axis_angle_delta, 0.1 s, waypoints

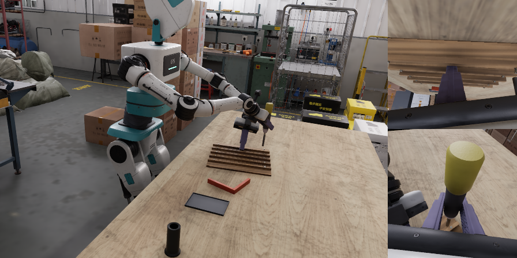R 641 121 149, 41 68 -61, 85 -52 0, 30. L 532 53 27, 5 -74 -66, 96 23 -18, 0. Base. Camera 757 -1478 678, -29 89 -35, 94 33 7

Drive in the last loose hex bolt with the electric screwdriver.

right position: 1.1 -0.7 0.0; rotation: -0.85 0.41 0.32 0.7; gripper: 0.0
left position: -0.3 0.3 -1.4; rotation: 0.91 0.34 -0.25 1.8
base: 0.0 0.0 0.0
